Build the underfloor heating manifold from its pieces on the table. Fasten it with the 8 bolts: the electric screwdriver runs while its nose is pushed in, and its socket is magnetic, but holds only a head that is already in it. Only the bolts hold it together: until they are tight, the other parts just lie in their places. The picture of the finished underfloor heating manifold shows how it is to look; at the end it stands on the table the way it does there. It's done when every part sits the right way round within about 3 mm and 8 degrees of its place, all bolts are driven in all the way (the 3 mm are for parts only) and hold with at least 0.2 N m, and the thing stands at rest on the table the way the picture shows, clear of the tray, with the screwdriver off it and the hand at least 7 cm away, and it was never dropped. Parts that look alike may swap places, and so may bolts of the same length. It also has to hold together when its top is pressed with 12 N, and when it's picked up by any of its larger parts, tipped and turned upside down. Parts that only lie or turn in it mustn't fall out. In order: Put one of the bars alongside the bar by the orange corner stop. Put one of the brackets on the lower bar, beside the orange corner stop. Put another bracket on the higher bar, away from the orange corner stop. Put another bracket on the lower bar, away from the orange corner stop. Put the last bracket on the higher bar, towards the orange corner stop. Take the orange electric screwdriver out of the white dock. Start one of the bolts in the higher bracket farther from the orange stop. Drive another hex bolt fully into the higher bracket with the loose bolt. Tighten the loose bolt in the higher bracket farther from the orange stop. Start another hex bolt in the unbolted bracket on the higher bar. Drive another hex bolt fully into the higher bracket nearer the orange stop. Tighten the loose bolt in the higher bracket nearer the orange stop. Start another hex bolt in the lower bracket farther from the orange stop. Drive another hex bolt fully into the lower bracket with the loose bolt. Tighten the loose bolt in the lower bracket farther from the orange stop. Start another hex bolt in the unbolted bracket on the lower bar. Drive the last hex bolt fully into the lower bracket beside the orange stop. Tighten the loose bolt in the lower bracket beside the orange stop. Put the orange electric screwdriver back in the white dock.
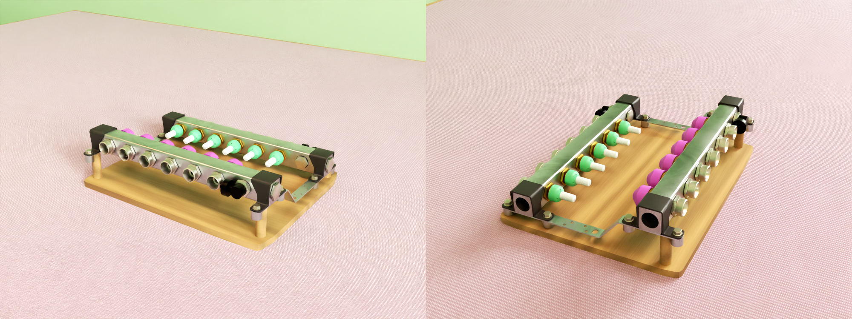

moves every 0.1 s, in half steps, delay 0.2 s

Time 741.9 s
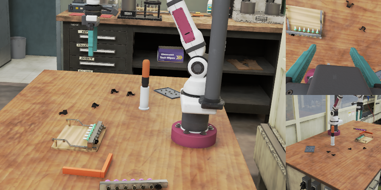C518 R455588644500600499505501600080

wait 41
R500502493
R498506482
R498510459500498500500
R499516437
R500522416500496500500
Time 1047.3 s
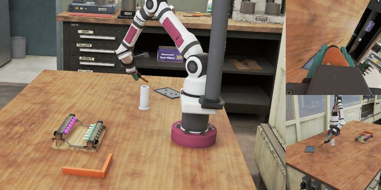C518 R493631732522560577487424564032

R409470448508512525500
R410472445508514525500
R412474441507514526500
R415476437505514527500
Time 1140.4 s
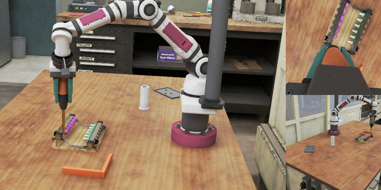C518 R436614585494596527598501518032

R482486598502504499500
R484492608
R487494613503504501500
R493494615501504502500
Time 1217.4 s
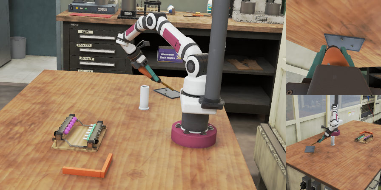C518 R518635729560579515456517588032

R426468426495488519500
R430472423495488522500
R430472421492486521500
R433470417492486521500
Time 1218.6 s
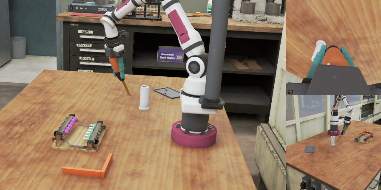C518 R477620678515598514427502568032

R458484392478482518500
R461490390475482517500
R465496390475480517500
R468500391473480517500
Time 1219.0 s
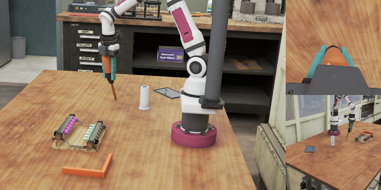C518 R468617656501600501419500558032

R470502394472480515500
R472506400472480512500
R479512419477484509500
R485518441483488506500
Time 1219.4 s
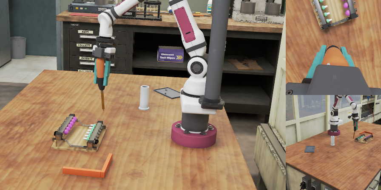C518 R462617634491598483411500546032

R494518466490494504500
R498514485495496503500
R498508497
hold
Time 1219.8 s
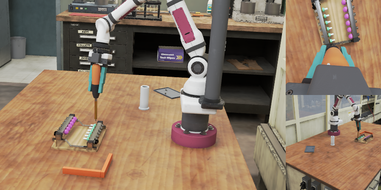C518 R460621623489596473408501539032

hold
hold
hold
hold
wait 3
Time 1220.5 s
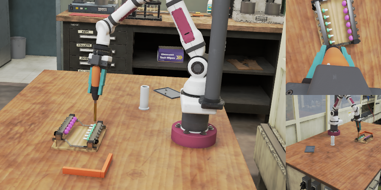C518 R459622623489595472408501539032

hold
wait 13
R501500502
R501504502
R501508502
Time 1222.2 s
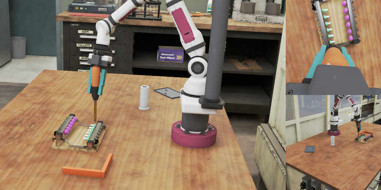C518 R459622623489595472408501539032

R500512504
R500512504
R501510502
R500506500
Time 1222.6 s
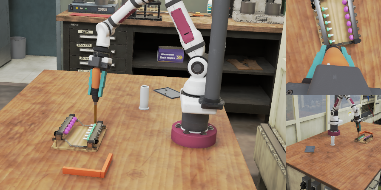C518 R460624624489595472408501539032

R500502500
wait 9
R500500500
hold
R502502499
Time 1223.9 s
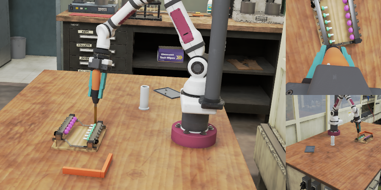C518 R460626624489595472408501539032

R503500498
R502500499
R498498504
R498498504
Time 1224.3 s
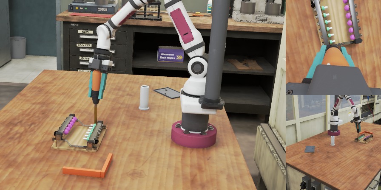C518 R460626624489595472408500539032

R499498498
R502500496
R502498503
R499498503
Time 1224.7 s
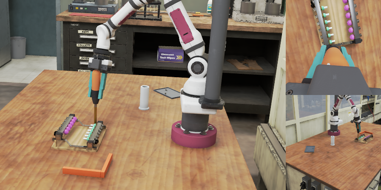C518 R460626624489595472408500539032

R496500498
R500500496
R504498500
R502498503
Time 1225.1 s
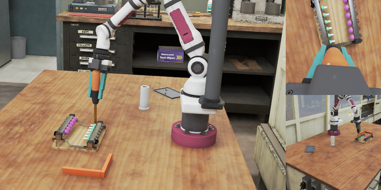C518 R460626624489596473408501539032

R498498504
R498498501
R503498498
hold
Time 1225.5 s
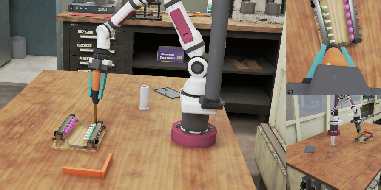C518 R460626624489595472408501539032

R499498503
R497500502
R498500497
R501500497
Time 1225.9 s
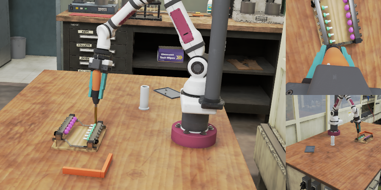C518 R460626624489595472408501539032

R502500503
R500498504
R497500499
R498500497
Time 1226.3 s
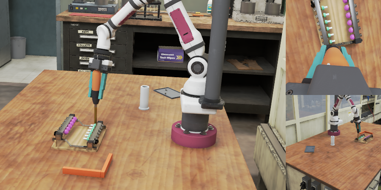C518 R460626624489595472408501539032

R504500500
hold
R501500502
R497502499
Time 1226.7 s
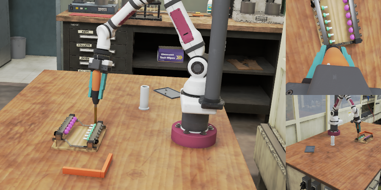C518 R460626624488595472408500539032

hold
hold
hold
hold
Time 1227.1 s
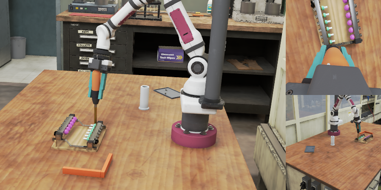C518 R460626624489595472408501539032

hold
hold
hold
hold
hold
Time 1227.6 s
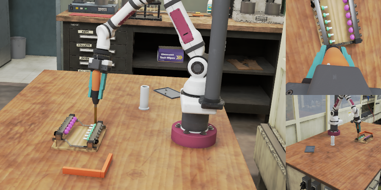C518 R460626624489595472408501539032

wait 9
R500504500
R500506500
R501506502
R501506502
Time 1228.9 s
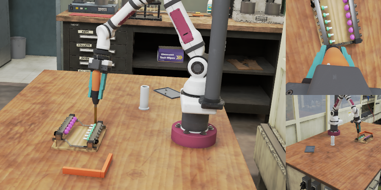C518 R460626624489595472408501539032

R498506501
R498506501
R500506500
hold
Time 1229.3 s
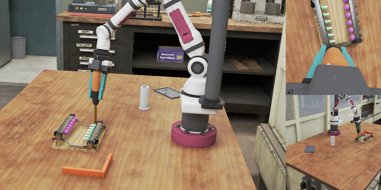C518 R460627624489595472408501539032

hold
R500506500
hold
R500506500
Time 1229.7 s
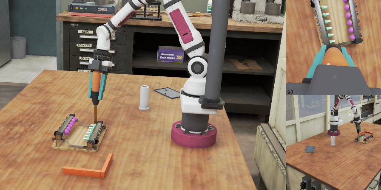C518 R460627624489595472408501539032

hold
hold
hold
hold
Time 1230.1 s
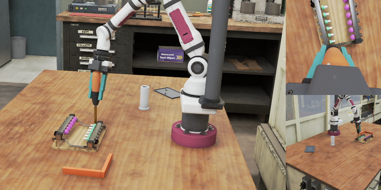C518 R460627624489595472408501539032

R500506500
hold
R500506500
hold
